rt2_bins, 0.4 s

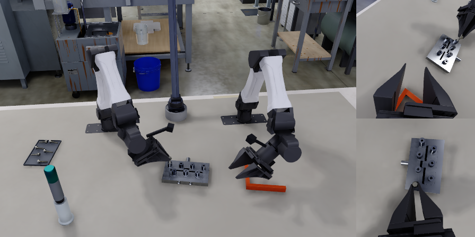R 346 -58 61, -2 52 -85, 100 9 3, 14. L 466 160 89, 21 -73 -65, -96 -26 -1, 45. Camera 1211 -80 847, -81 6 -58, 8 100 -1

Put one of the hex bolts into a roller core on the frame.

0 128 128 120 128 128 128 219 128 128 128 128 128 128 100
